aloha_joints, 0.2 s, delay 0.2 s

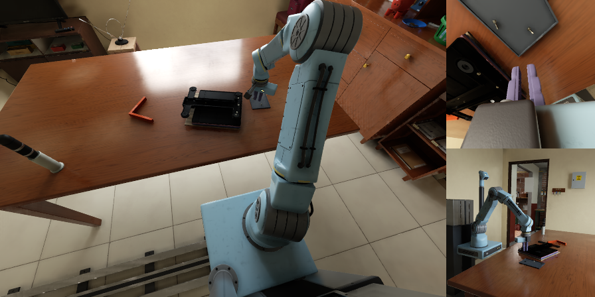R joints 25 36 16 98 -30 50 25, 585 -140 78, 7 -6 -100, -63 -78 0, 11. Torso joints 404. Base. Camera 7 168 618, 52 -13 -84, -24 -97 0
[0.435, 0.633, 0.275, 1.714, -0.529, 0.877, 0.440, 0.15, 0.404, 0.000, 0.000, 0.000]

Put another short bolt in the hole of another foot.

[0.574, 0.735, 0.412, 1.567, -0.629, 1.043, -0.173, 0.15, 0.404, 0.000, 0.000, 0.000]
